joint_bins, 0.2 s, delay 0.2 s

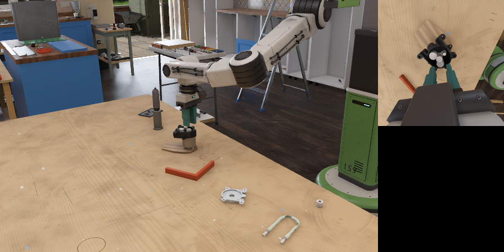R joints -20 69 98 97 -68 -85 -7, 694 -248 124, 0 -1 -100, -95 -30 0, 27. Torso joints 489. Base. Camera 1374 985 645, -45 -82 -36, -87 49 -4

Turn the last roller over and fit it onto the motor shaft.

105 131 135 147 129 126 111 93 128 128 128 128
